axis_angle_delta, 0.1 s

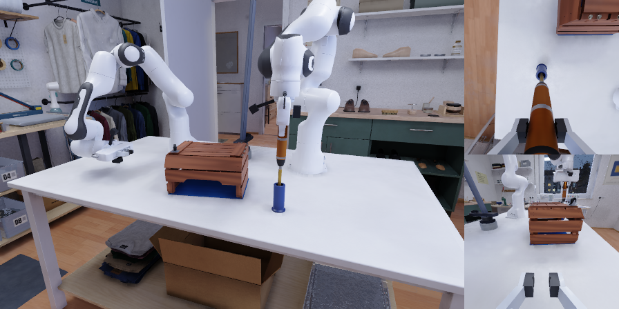R 440 -388 113, -18 98 -4, 98 18 0, 18. L 511 329 282, 1 -3 -100, -97 -23 0, 31. Camera 1372 523 468, -88 -38 -29, -39 92 -1

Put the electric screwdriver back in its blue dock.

right rotation: 0.94 -0.28 0.21 0.1
left position: 0.0 0.1 -2.2; rotation: -0.45 -0.71 0.55 0.1; gripper: 0.0
